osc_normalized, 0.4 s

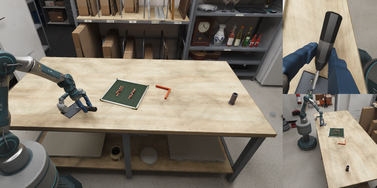R 390 -309 60, -11 -38 -92, -89 44 -8, 32. Base. Camera -473 -708 926, 77 2 -63, 3 -100 1

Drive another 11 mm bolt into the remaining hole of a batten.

[0.046, 0.052, -0.027, 0.000, 0.000, 0.000, 0.99, 0.000, 0.000, 0.000]
